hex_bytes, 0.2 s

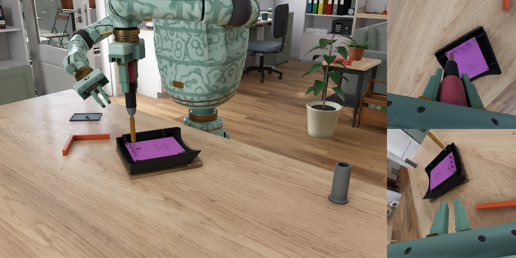R -305 399 1266, 59 50 -64, -79 52 -32, 12. L -174 275 1017, -1 100 0, 37 0 93, 34. Base. Camera 1284, 0 37 93, 100 0 0

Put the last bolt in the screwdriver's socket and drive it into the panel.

77E84678B73874BA28E3E76F7648D0800810801C80800800800
